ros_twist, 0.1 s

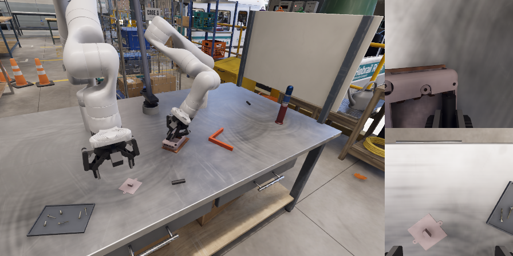R 580 -331 142, 0 0 -100, 0 -100 0, 85. L 369 -37 59, -36 -31 -88, -76 -46 47, 13. Camera 1053 -381 554, -71 47 -52, 52 85 6

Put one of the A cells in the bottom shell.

right_twist: {linear: {x: 0.000, y: 0.000, z: 0.000}, angular: {x: 0.00, y: 0.00, z: 0.00}}
right_gripper: {position: 0.085}
left_twist: {linear: {x: -0.001, y: -0.010, z: -0.008}, angular: {x: 0.18, y: 0.10, z: 0.00}}
left_gripper: {position: 0.007}
